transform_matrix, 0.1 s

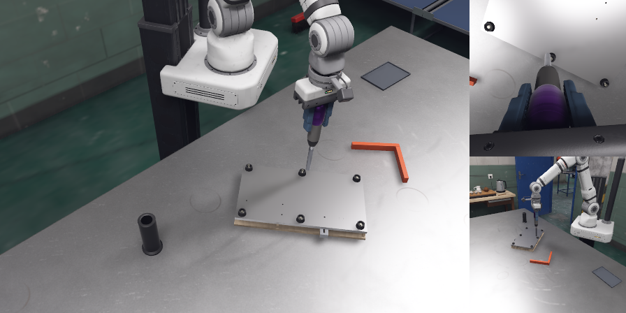R 382 -342 973, 0 1 -100, -74 -67 0, 34. Base. Camera 449 -1152 1651, -22 67 -71, 95 31 0
matrix: 0.672 -0.740 -0.004 0.382 -0.740 -0.672 0.009 -0.342 -0.009 -0.003 -1.000 0.973; gripper: 0.034
base: 0.000 0.000 0.000

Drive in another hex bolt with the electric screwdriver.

matrix: 0.672 -0.740 0.000 0.381 -0.740 -0.672 -0.018 -0.338 0.013 0.012 -1.000 0.974; gripper: 0.000
